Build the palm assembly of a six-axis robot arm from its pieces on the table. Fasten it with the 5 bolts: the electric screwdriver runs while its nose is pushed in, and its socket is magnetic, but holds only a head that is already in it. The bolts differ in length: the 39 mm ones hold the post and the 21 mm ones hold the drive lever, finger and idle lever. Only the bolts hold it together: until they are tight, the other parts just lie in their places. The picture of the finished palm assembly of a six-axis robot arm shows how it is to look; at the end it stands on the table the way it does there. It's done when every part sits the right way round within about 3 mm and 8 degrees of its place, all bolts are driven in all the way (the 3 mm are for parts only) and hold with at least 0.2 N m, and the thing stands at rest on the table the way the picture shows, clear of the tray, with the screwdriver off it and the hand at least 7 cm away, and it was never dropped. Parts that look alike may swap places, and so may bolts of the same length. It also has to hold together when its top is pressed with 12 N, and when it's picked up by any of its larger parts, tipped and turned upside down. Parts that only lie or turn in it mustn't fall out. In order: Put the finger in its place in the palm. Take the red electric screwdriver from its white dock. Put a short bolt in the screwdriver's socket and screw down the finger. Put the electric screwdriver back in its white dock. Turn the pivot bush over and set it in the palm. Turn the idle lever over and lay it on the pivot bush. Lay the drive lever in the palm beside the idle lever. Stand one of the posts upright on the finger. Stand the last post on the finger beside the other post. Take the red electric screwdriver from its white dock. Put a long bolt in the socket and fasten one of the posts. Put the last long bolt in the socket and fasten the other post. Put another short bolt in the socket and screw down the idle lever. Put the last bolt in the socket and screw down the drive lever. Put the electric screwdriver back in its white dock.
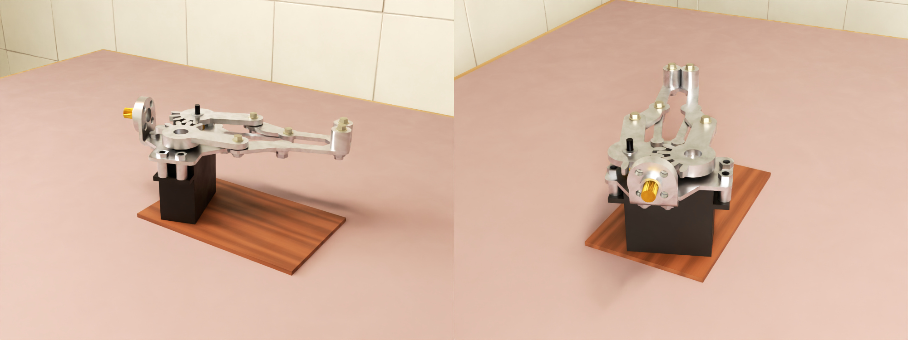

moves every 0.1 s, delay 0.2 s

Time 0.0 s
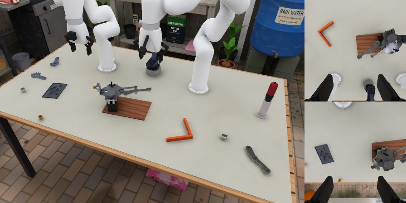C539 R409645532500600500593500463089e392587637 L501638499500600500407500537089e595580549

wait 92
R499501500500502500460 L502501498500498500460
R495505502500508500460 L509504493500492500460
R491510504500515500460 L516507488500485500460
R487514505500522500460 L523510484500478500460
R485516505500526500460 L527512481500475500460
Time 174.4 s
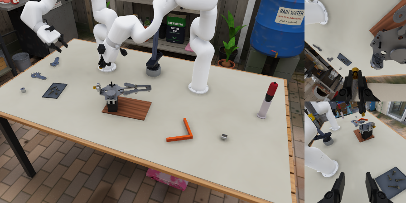C539 R362666586571563468444522420046e410578615 L438659522461591515545533417011e557579548

R478522538515509512500 L516519493491498476500
R476523538515509512500 L511520495494498483500
R473524536514510512500 L506520498497499491500
R473526538513512513500 L503514500
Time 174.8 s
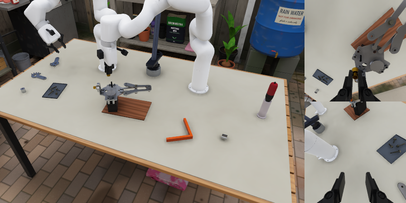C539 R352676602555580475430528435046e413578618 L445668519495600501555504417011e548583546

R473525538511513514500 L501508500500500499500
R472524539510514515500
R474524538510513514500 L500502501
R474525539511514515500
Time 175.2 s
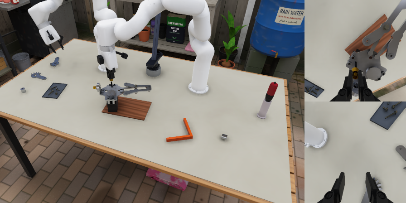C539 R340687619535592482414523454046e411578618 L446673518500600499556499417011e546584545

R475524537510513515500
R477522534509512513500
R479520531508511512500e479505481
R485515522506508509500
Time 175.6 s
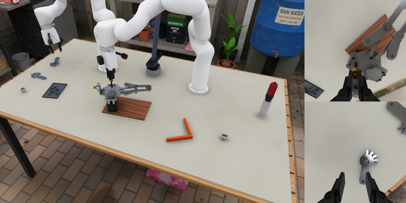C539 R329697635512599491404510475046e405579614 L446674519500600499556499417011e546584546

R491509513504504506500
R496504505
R500502501
hold
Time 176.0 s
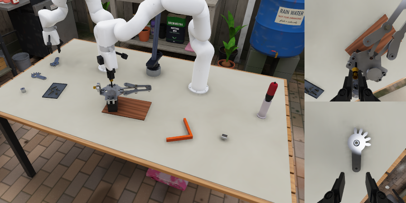C539 R324702644501600498401501485046e400580609 L446674519500600499556500417011e546584546

hold
hold
hold
hold
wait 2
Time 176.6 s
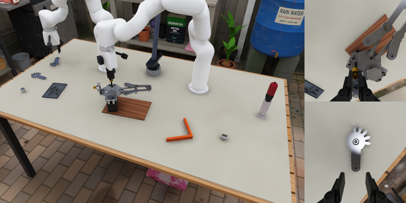C539 R324702644501600498401501485046e400580609 L446674519500600499556500417011e546584546

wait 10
L500501499
L500503498500500501500
L500505498
L500504499499500501500
L500503500
L500503501
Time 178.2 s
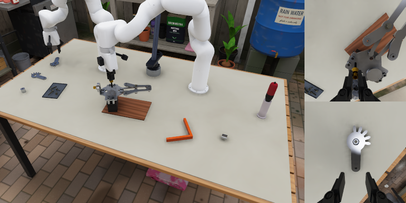C539 R324702644501600498401501485046e400580609 L446675518499600499556500417011e546584545

L500503500
L501505500e498501503
L501505500
L501505500
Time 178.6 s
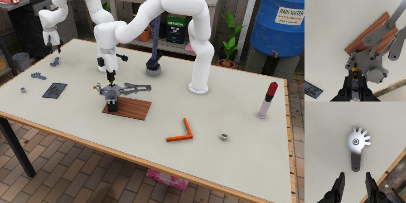C539 R324702644501600498401501485046e400580609 L446677518499600499556500417011e545584546

L501506500
L501506500
L501506500
L501506500
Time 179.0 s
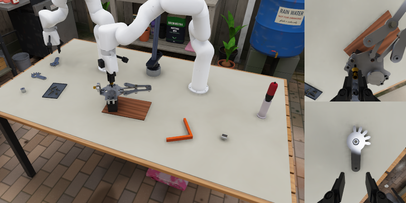C539 R324702644501600498401501485046e400580609 L446679518498600498556500417011e545584546

L501507500
L501506500
L501506501
L500506501
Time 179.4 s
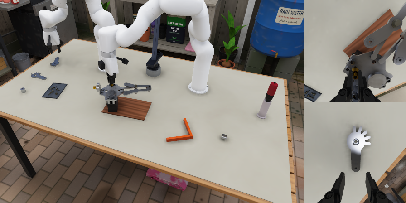C539 R324702644501600498401501485046e400580609 L446681518498600499556500417011e544584546

L500505501
L500504501
L500503501
L500503501
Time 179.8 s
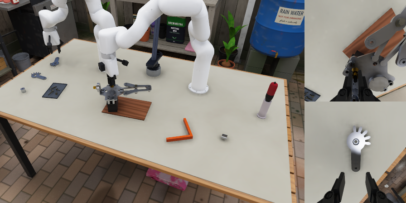C539 R324702644501600498401501485046e400580609 L446683518499600498556500417011e543585546

L500503501
L500503501
L500503500
L500504500
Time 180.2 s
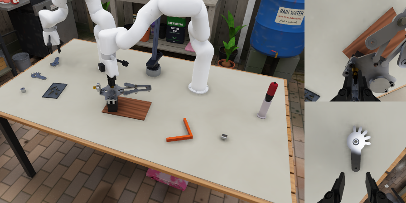C539 R324702644501600498401501485046e400580609 L446684518499600498556499417011e543585546

L500500500
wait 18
L500500500500500500514
L500500500500500500511
hold
hold
hold
hold
